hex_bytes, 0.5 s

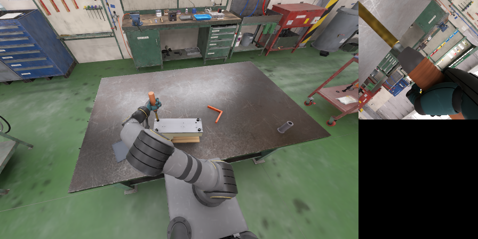R -92 482 481, 91 7 41, -41 3 91, 0, tips 30 55 85, 17 30 59, 5 29 58. Base. Camera 1543, 0 80 59, 100 0 0

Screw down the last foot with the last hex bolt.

800800800800800800FFF800800800800800800800800800800800800
